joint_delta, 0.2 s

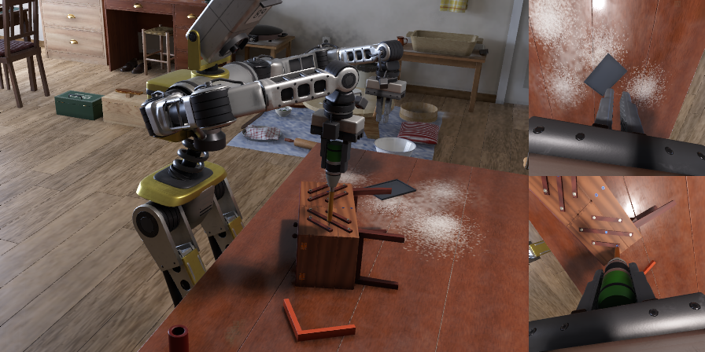R joints 113 30 -96 85 -70 97 -35, 477 -132 322, 0 0 -100, 100 0 0, 37. L joints 89 76 -71 100 -87 107 -65, 398 408 265, 0 0 -100, -100 0 0, 12. Torso joints 391. Base. Camera 987 -1352 885, -45 79 -41, 86 50 2

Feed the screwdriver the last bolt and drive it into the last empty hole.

R495500499505497494504463 L500501500501500500500500
